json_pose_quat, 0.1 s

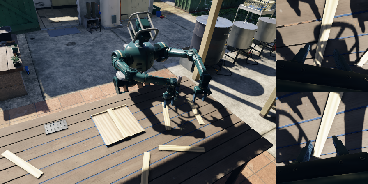R 541 -20 93, 1 0 -100, 0 -100 0, 58. L 610 221 114, 0 0 -100, -38 -93 0, 67. Base. Camera 1409 -844 1104, -67 42 -61, 49 87 6
{"right": {"position": [0.541, -0.020, 0.093], "rotation": [0.001, 1.000, 0.002, 0.003], "gripper": 0.058}, "left": {"position": [0.610, 0.221, 0.114], "rotation": [0.002, -0.981, 0.193, -0.001], "gripper": 0.067}, "base": [0.000, 0.000, 0.000]}

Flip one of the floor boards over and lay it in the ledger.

{"right": {"rotation": [0.002, 1.000, 0.002, 0.002]}, "left": {"position": [0.614, 0.221, 0.070], "rotation": [0.002, -0.981, 0.192, -0.002]}}
